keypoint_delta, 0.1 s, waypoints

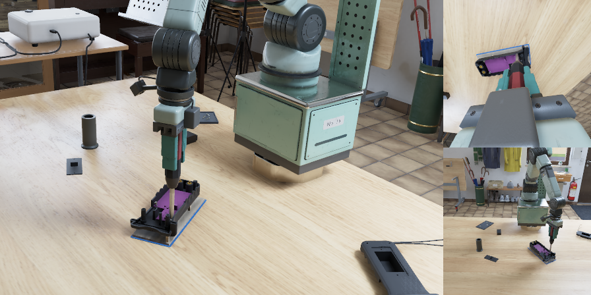R -68 472 995, 0 100 0, -33 0 -94, 30. Camera 1405, 2 40 91, 100 -6 0

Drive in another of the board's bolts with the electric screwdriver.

R499491500493501472511501528
